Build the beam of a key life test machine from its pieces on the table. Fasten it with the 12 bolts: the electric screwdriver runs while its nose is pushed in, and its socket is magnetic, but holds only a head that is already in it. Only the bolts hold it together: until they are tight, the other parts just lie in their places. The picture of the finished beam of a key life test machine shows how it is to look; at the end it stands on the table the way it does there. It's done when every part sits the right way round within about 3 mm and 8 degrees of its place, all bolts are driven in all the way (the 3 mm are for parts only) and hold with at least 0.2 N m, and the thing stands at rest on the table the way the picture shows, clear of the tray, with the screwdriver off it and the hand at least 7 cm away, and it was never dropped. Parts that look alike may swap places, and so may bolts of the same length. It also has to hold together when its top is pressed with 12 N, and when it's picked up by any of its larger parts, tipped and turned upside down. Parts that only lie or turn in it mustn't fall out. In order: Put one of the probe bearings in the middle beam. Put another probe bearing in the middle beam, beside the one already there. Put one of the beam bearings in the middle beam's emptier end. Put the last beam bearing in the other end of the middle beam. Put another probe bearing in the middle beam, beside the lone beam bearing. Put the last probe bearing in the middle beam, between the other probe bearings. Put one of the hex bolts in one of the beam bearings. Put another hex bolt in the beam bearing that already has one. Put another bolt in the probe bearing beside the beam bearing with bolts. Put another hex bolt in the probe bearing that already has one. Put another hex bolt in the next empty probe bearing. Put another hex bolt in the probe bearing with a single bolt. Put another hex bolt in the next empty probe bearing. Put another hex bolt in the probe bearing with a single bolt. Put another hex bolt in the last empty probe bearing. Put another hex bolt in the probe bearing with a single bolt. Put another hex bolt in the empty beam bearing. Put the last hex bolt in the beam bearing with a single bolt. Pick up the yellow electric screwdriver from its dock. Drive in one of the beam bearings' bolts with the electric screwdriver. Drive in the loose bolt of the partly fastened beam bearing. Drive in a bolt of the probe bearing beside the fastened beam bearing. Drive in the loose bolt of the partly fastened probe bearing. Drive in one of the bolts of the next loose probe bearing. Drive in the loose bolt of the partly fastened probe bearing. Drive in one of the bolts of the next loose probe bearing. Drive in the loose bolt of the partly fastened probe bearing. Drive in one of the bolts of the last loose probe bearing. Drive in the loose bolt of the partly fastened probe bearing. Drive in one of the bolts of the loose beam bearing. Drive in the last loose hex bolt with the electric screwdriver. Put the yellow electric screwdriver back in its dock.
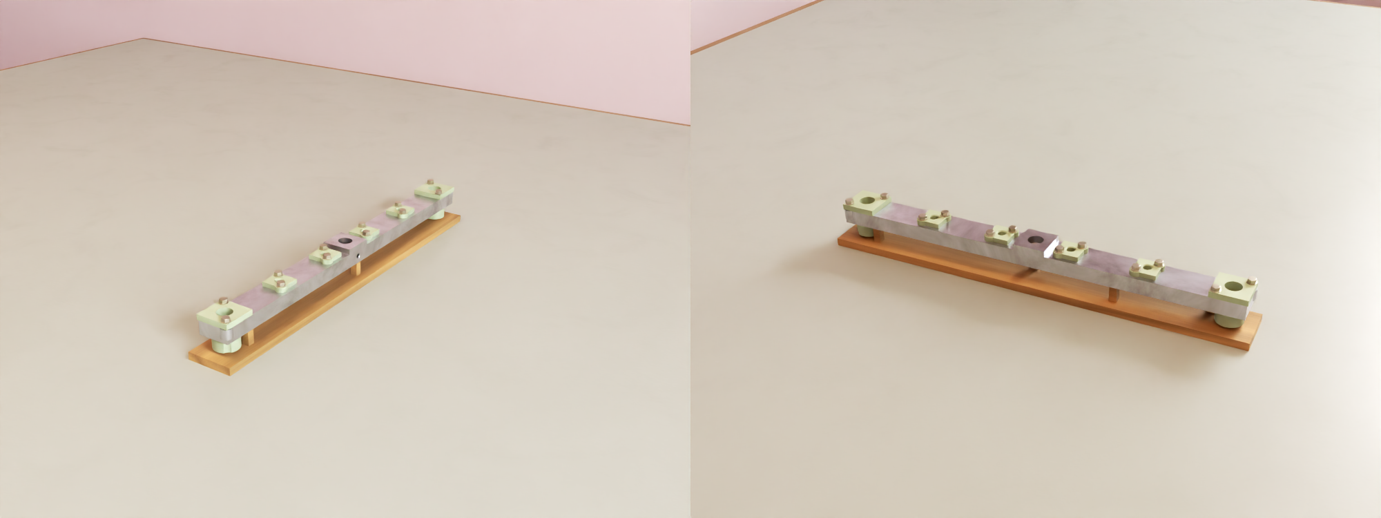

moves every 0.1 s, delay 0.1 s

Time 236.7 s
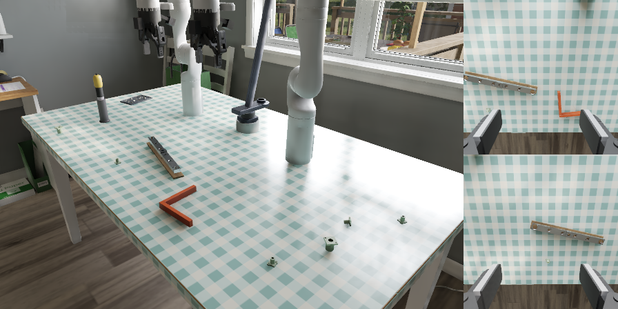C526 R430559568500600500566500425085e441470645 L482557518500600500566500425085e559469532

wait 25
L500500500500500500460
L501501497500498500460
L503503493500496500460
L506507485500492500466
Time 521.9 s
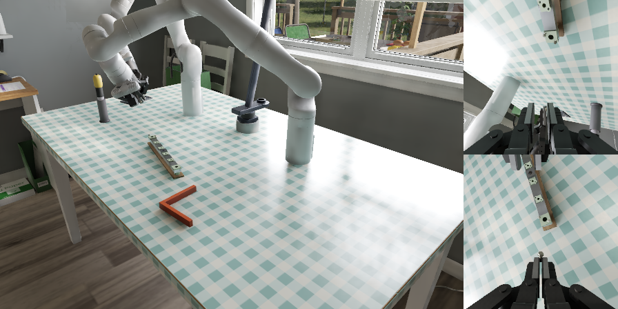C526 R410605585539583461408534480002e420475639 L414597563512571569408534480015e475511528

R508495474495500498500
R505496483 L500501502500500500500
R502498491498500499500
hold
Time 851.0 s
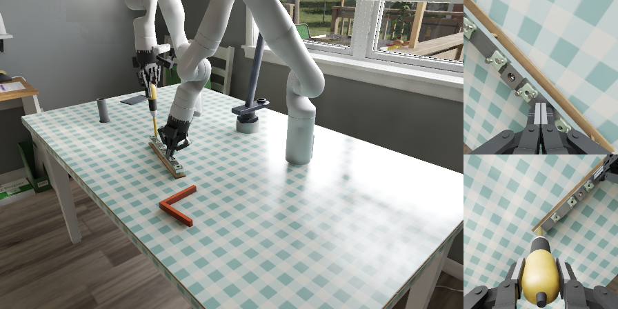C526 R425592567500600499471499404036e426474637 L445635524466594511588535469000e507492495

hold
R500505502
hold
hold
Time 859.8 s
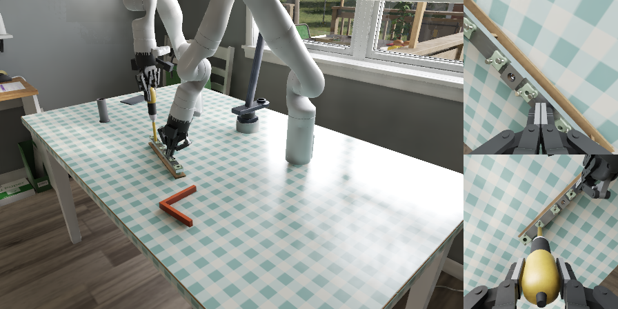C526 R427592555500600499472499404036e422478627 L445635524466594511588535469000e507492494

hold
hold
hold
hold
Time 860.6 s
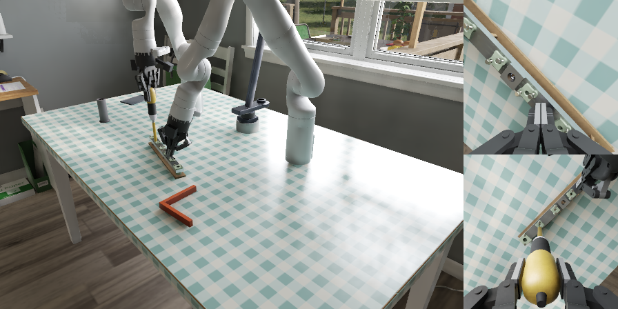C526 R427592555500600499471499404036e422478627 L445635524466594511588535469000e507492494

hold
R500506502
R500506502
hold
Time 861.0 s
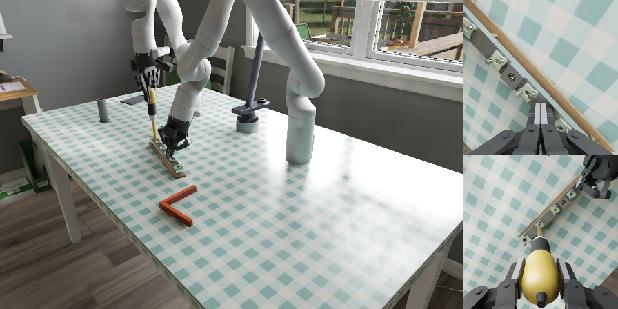C526 R427593555500600499471499404036e421478627 L445635524466594511588535469000e507492494

hold
hold
hold
R500506502
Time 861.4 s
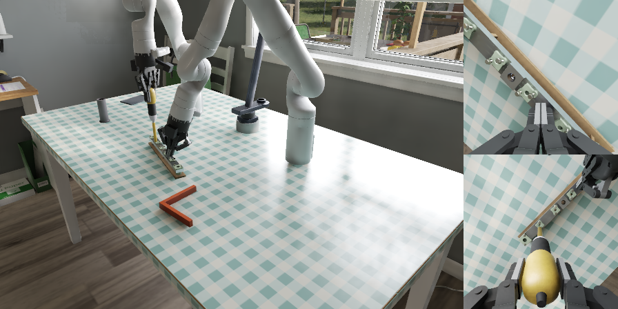C526 R427593555500600499471499404036e421478627 L445635524466594511588535469000e507492494

hold
hold
R501506502
hold
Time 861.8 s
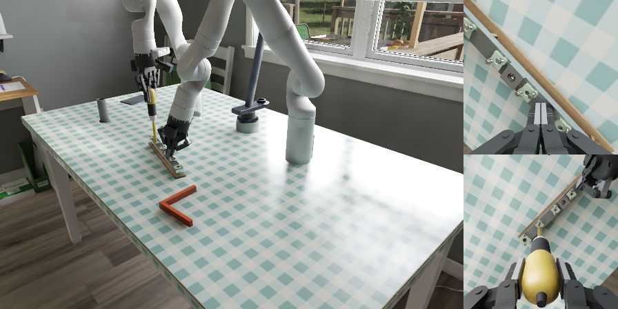C526 R427593555500600499471499404036e421478627 L445635524466594511588535469000e507492494

hold
R500506502
R500507502
hold
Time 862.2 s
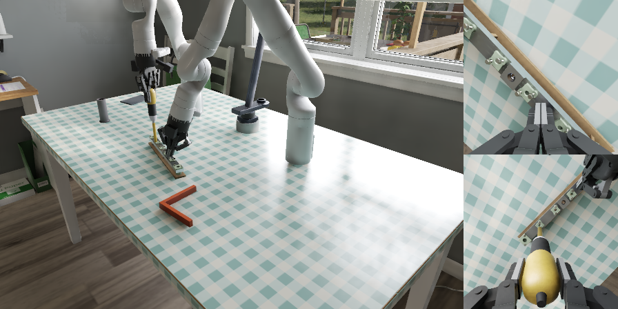C526 R427593555500600499472499404036e422478627 L445635524466594511588535469000e507492494

hold
hold
hold
hold
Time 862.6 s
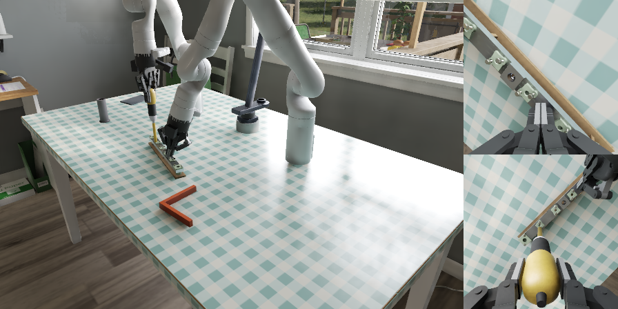C526 R427593555500600499472499404036e421478626 L445635524466594511588535469000e507492494

hold
hold
hold
hold
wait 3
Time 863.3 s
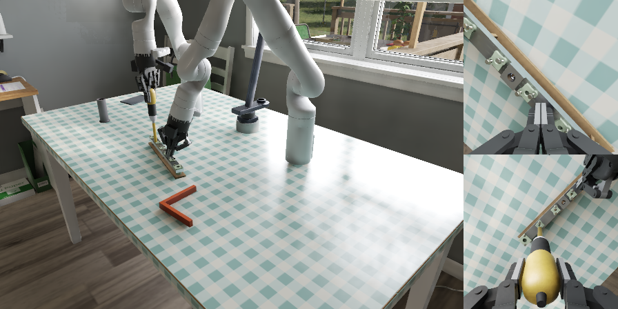C526 R427593555500600499472499404036e421478626 L445635524466594511588535469000e507492494

hold
hold
hold
hold
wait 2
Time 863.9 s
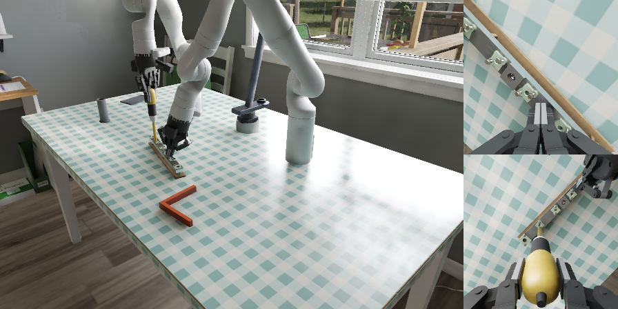C526 R427593555500600499471499404036e421478626 L445635524466594511588535469000e507492494

hold
hold
hold
hold
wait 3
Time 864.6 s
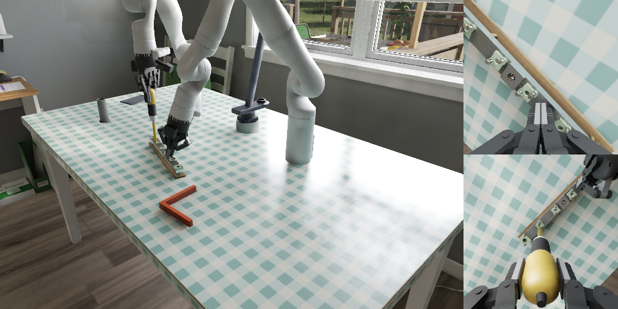C526 R427593555500600499471499404036e421478626 L445635524466594511588535469000e507492494

hold
hold
hold
hold
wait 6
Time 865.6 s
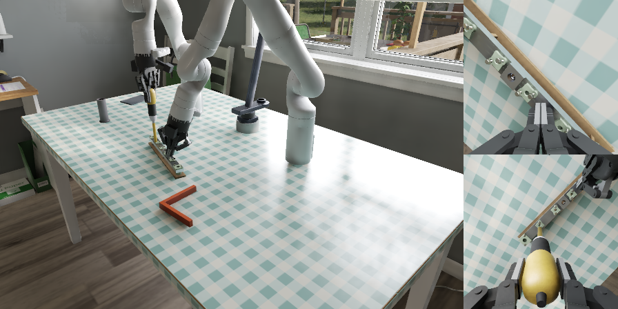C526 R427593555500600499471499404036e421478626 L445635524466594511588535469000e507492494

hold
hold
hold
hold
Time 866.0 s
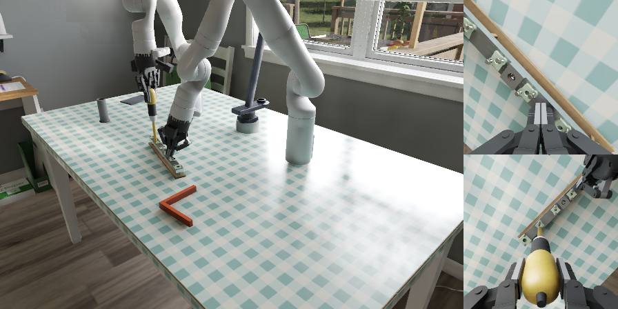C526 R427593555500600499471499404036e421478626 L445635524466594511588535469000e507492494

hold
hold
hold
hold
hold
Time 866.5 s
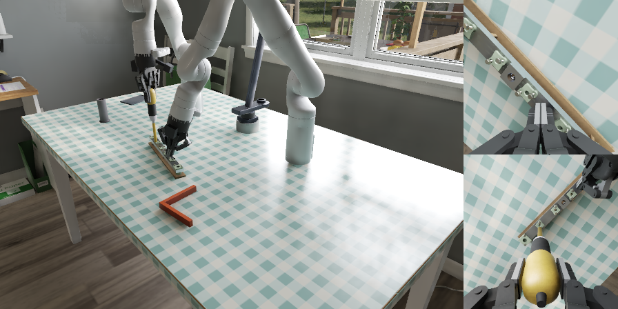C526 R427593555500600499471499404036e421478626 L445635524466594511588535469000e507492494

hold
hold
hold
hold
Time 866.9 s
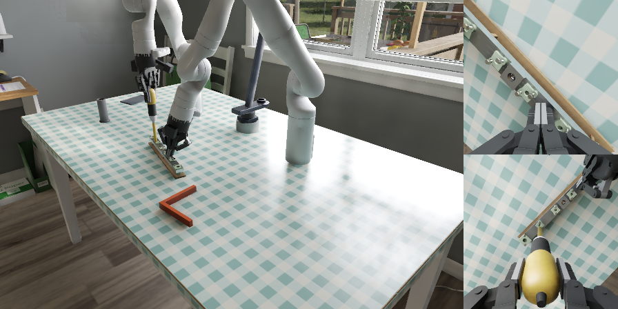C526 R427593555500600499471499404036e421478626 L445635524466594511588535469000e507492494

hold
hold
hold
hold
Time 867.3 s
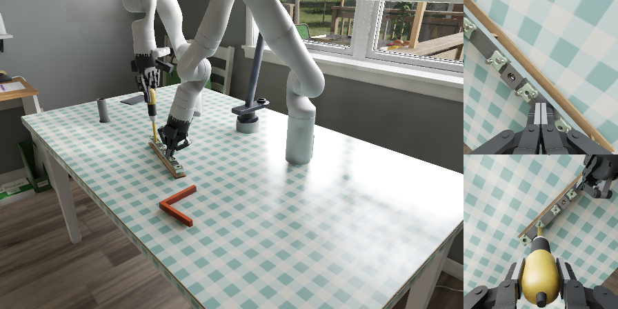C526 R427593555500600499471499404036e421478626 L445635524466594511588535469000e507492494

hold
hold
hold
hold
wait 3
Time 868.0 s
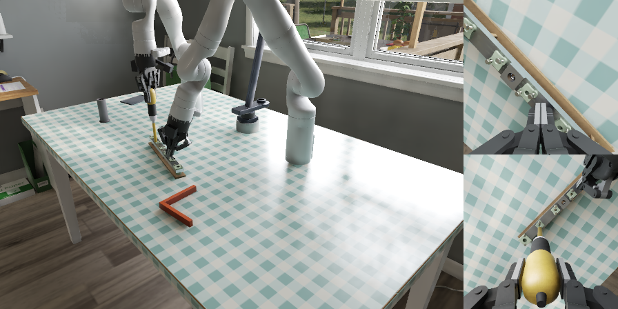C526 R427593555500600499471499404036e421478626 L445635524466594511588535469000e507492494

hold
hold
hold
hold
hold
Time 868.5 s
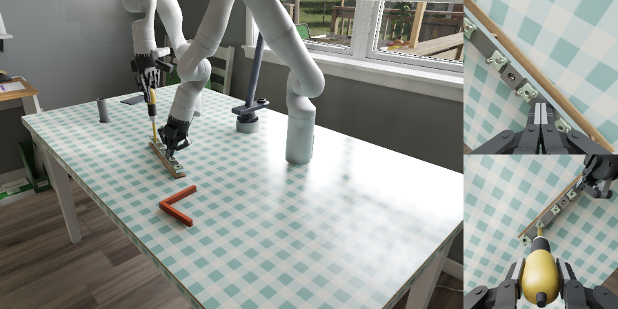C526 R427593555500600499471499404036e421478626 L445635524466594511588535469000e507492494

hold
hold
hold
hold
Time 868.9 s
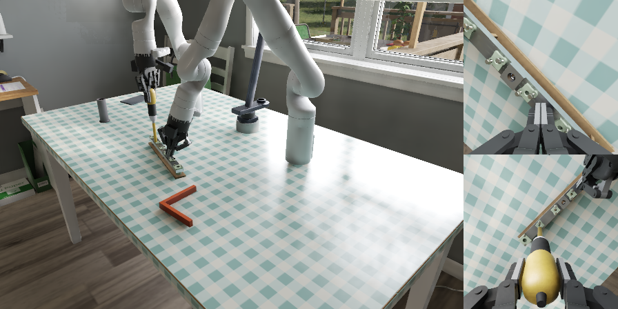C526 R427593555500600499471499404036e421478626 L445635524466594511588535469000e507492494

hold
R500505502
R500503501
R500499501
R500495500
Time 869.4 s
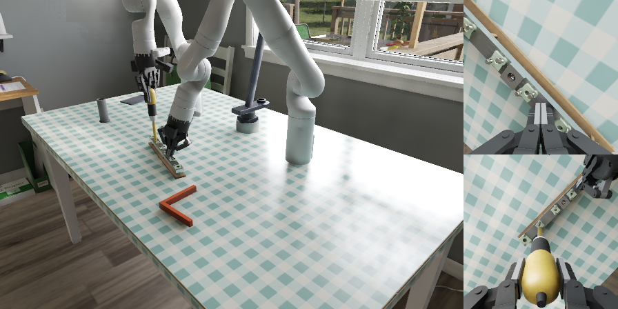C526 R427593555500600499471499404036e421478626 L445635524466594511588535469000e507492494

R501493501
R501490500500500500500
R503490499
R505494498
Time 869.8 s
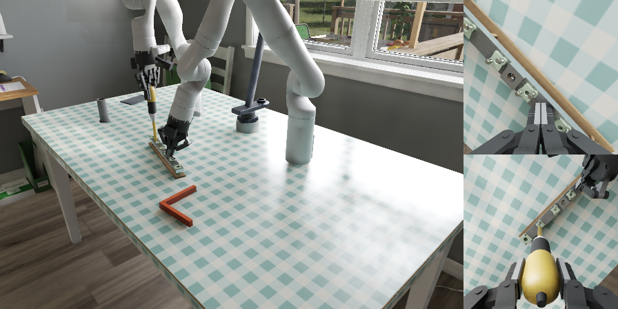C526 R427590555500600499471499404036e422477628 L445635524466594511588535469000e507492495

R508498498
R509500498
R506503499
R503504500
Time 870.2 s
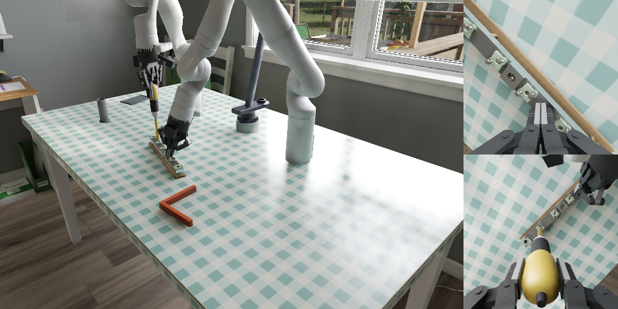C526 R430589555500600499471499404036e423477627 L445635524466594511588535469000e507492494

R501504500
R501504500
R500504500
R500505500
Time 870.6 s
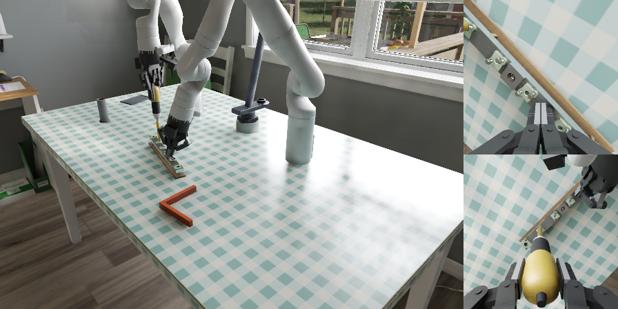C526 R431591554500600499471499404036e423478626 L445635524466594511588535469000e507492494

R500506501
R500507501
R500506501
R499506501
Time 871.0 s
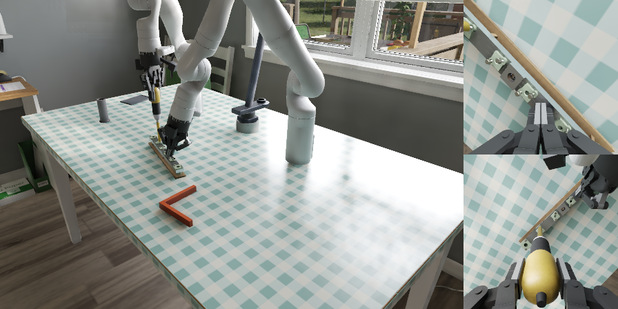C526 R431592554500600499472499404036e423478626 L445635524466594511588535469000e507492494

hold
R500505501
hold
R500505501
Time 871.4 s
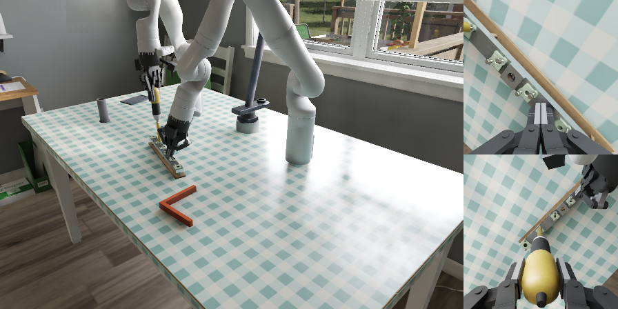C526 R431592554500600499471499404036e423478626 L445635524466594511588535469000e507492494

hold
hold
R501505502
hold
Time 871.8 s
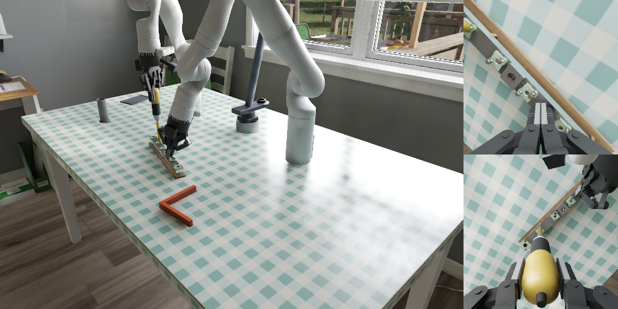C526 R431592554500600499471499404036e423478626 L445635524466594511588535469000e507492494

hold
hold
R500504501
hold
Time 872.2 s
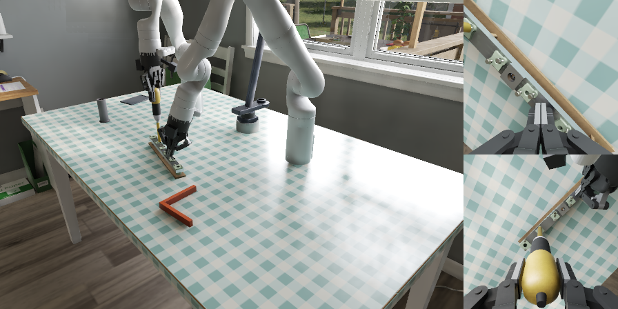C526 R431592554499600499472498404036e423478626 L445635524466594511588535469000e507492494

R500506501
hold
R500506501
hold
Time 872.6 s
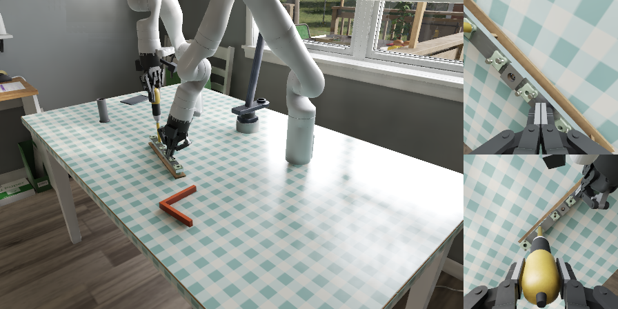C526 R431592554500600499472499404036e423478625 L445635524466594511588535469000e507492494

R501506502
hold
R500507501
hold
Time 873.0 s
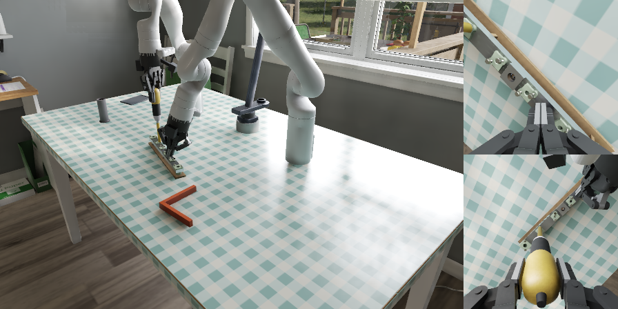C526 R431593554500600499471499404036e423478625 L445635524466594511588535469000e507492494

hold
hold
hold
hold
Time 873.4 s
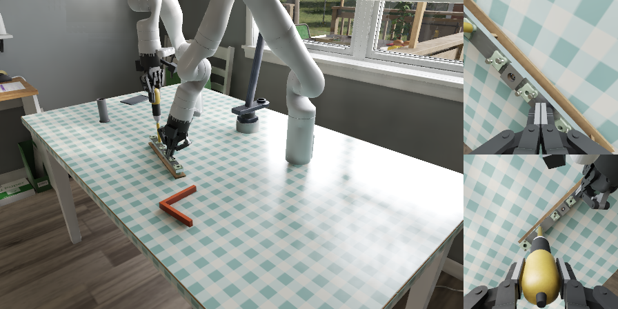C526 R431593554499600499472499404036e423478625 L445635524466594511588535469000e507492494

R500507501
hold
hold
hold
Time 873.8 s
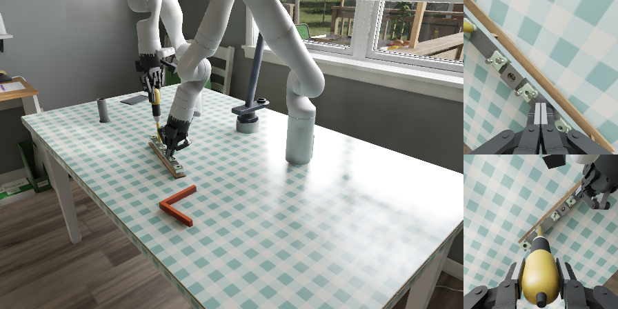C526 R431593554500600499472499404036e423478625 L445635524466594511588535469000e507492494

hold
R500507502
hold
hold
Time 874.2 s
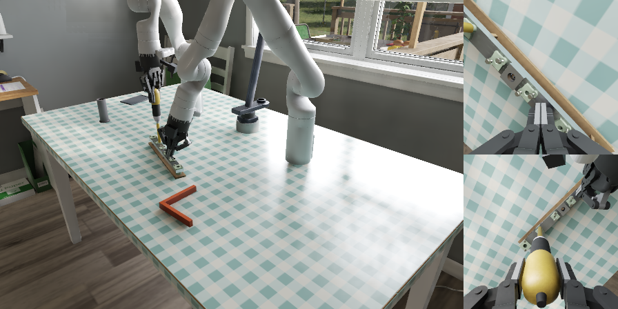C526 R431593554500600499472499404036e423478625 L445635524466594511588535469000e507492494

hold
hold
hold
hold
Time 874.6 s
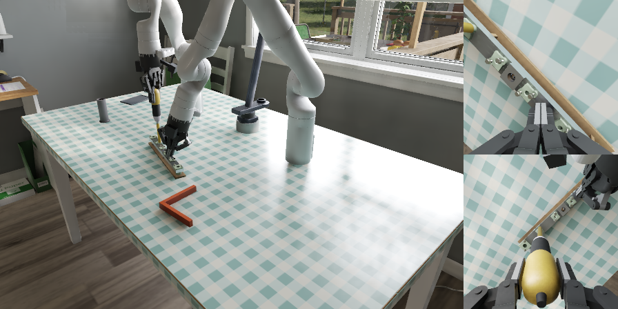C526 R431593554500600499472499404036e423478625 L445635524466594511588535469000e507492494

hold
hold
hold
hold
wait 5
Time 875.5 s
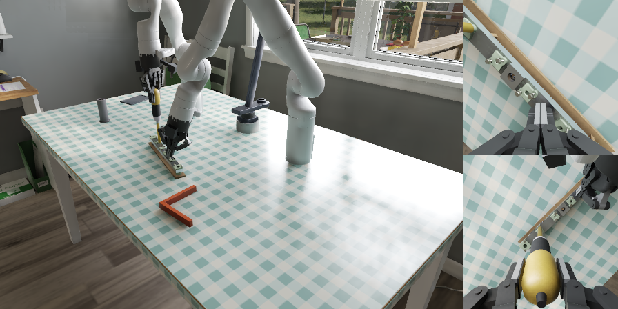C526 R431593554500600499472499404036e423478625 L445635524466594511588535469000e507492494

hold
hold
hold
hold
hold
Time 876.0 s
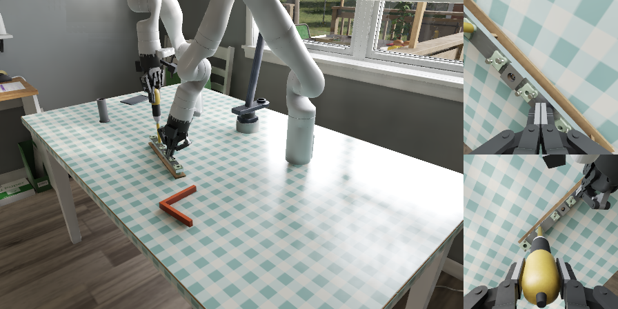C526 R431593554500600499472499404036e423478625 L445635524466594511588535469000e507492494

hold
hold
hold
hold
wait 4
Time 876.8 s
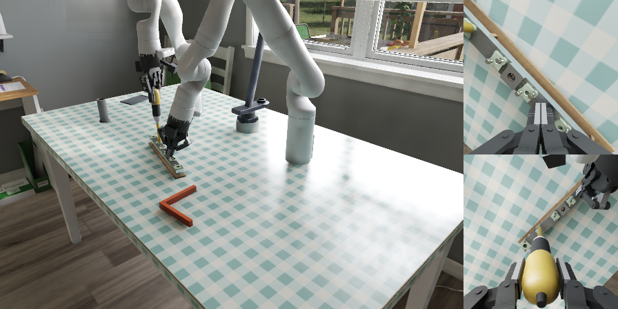C526 R431593554500600499471499404036e423478625 L445635524466594511588535469000e507492494

hold
hold
hold
hold
hold
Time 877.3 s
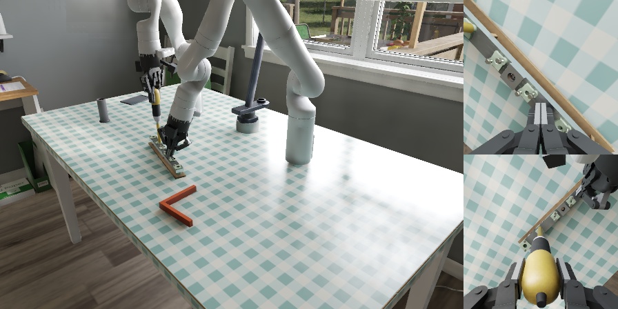C526 R431593554500600499471499404036e423478625 L445635524466594511588535469000e507492494

hold
hold
hold
hold
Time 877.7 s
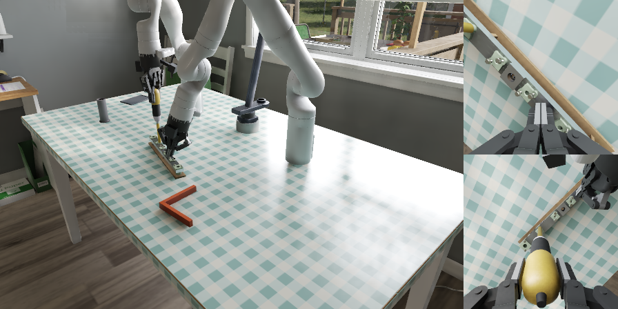C526 R431593554500600499471499404036e423478625 L445635524466594511588535469000e507492494

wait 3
R500505502
R500503501
R500499501
R499495500
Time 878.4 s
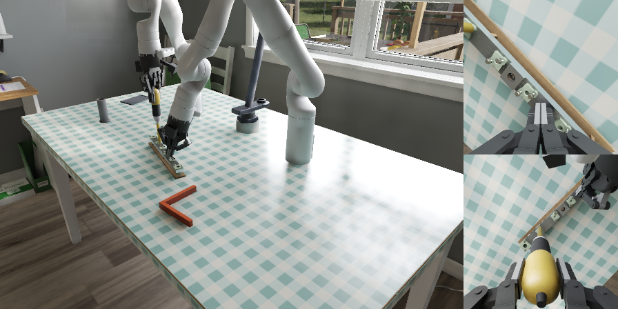C526 R431593554500600499471499404036e423478625 L445635524466594511588535469000e507492494

R500493500
R501491498
R503490492
R503494485
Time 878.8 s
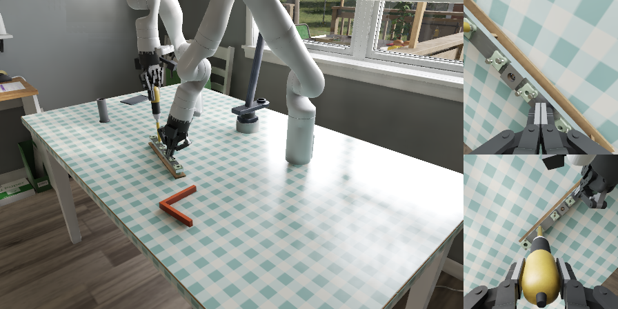C526 R431590554500600499471499404036e423478625 L445635524466594511588535469000e507492494

R504498480
R506500478
R506502482
R503502487
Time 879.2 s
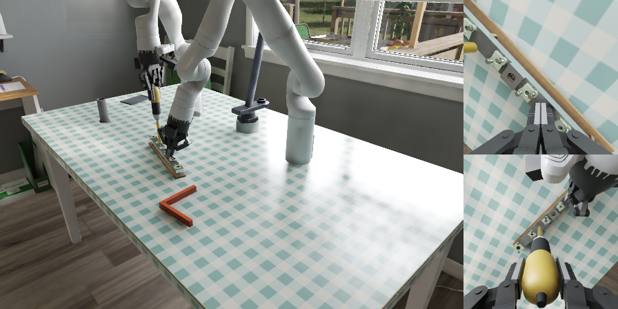C526 R433589545500600500471500404036e422481618 L445635524466594511588535469000e507492494

R500503494
R501504498
R500505500
R500504501
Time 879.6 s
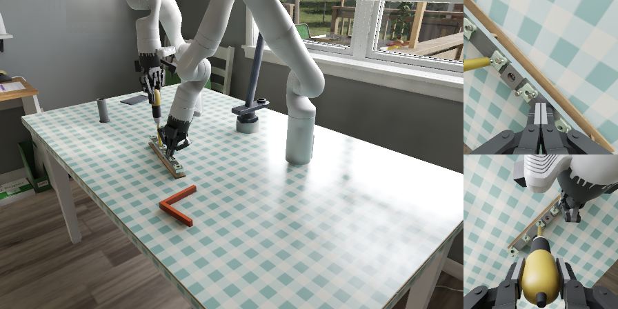C526 R433591543500600499471499404036e422482616 L445635524466594511588535469000e507492494

R500506501
R501505501
R501506501
R500506501
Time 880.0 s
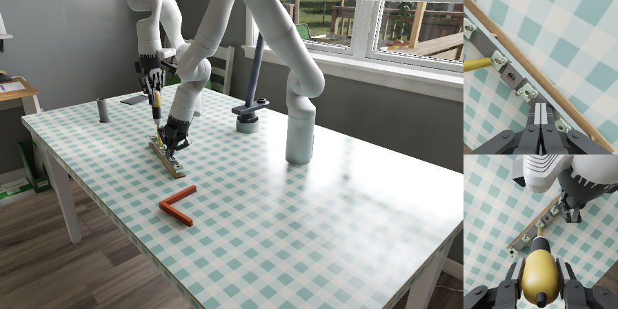C526 R434592543499600499471499404036e422482616 L445635524466594511588535469000e507492494

hold
R500505501
R500506501
R500506501
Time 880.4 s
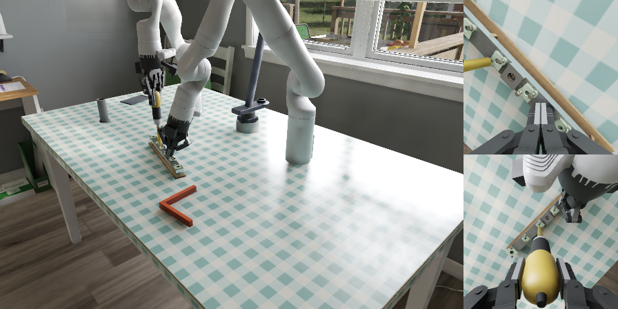C526 R433592543499600499472499404036e422482616 L445635524466594511588535469000e507492494

hold
hold
hold
hold
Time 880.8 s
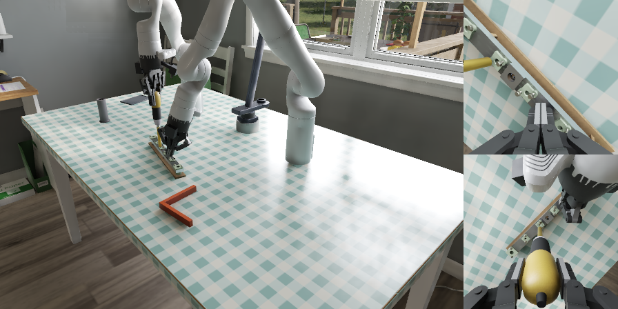C526 R433592543499600499472499404036e422482616 L445635524466594511588535469000e507492494

hold
hold
hold
hold
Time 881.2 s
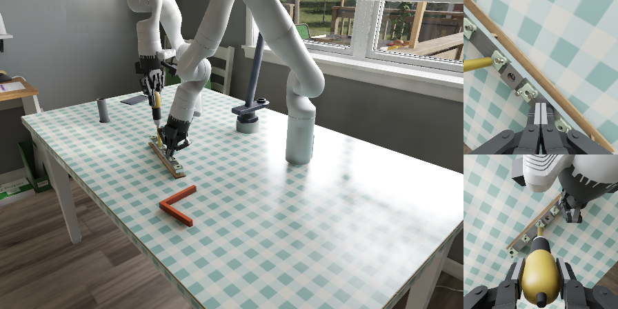C526 R433592543500600499472499404036e422482616 L445635524466594511588535469000e507492494

R500505501
R500506501
hold
R500506501
